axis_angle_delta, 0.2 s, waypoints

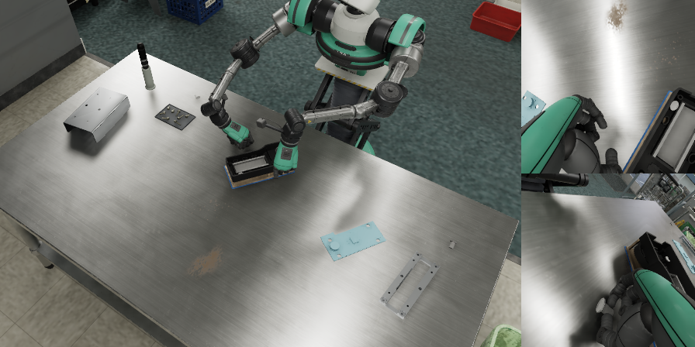R 533 -207 -4, 2 1 -100, -33 94 0, 2, tips 18 35 106, 19 59 107, 6 44 66, -10 41 59, -21 40 53. L 640 30 139, -35 -34 -87, -81 -35 47, 18, tips 17 -24 107, 17 -70 108, 6 -44 74, -10 -40 66, -22 -39 60. Base. Camera 1529 556 1349, -53 -35 -77, -55 83 -1

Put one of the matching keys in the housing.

right position: 0.0 -0.1 -0.2; rotation: -0.97 0.05 -0.25 0.2; gripper: 0.1; thumb: 0.1 0.2 0.0; index: 0.0 -0.2 -0.1; middle: 0.0 0.0 0.1; ring: 0.0 0.0 0.0; little: 0.1 0.0 0.1
left position: 0.0 0.0 0.0; thumb: 0.0 0.0 0.0; index: 0.0 0.0 0.0; middle: 0.0 0.0 0.0; ring: 0.0 0.0 -0.1; little: 0.1 -0.1 -0.1
base: 0.0 0.0 0.0
